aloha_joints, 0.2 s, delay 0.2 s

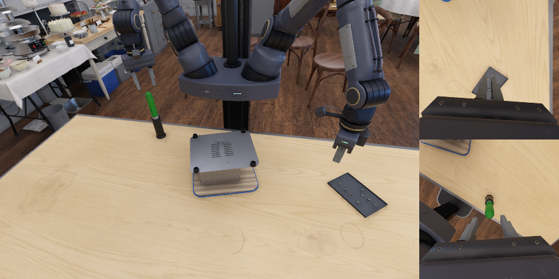R joints -23 3 -33 128 -25 48 -33, 310 -285 273, 0 0 -100, 63 -77 0, 50. L joints 12 42 -23 92 -4 39 42, 456 422 137, -1 0 -100, -93 37 1, 8. Torso joints 592. Camera 1000 199 657, -71 -25 -66, -26 96 -8
[0.217, 0.726, -0.410, 1.603, -0.065, 0.686, 0.731, 0.08, -0.399, 0.047, -0.575, 2.237, -0.429, 0.844, -0.575, 0.46, 0.592]

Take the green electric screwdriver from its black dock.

[0.336, 0.902, -0.483, 1.337, 0.125, 0.756, 1.031, 0.08, -0.399, 0.047, -0.575, 2.236, -0.430, 0.844, -0.574, 0.46, 0.592]
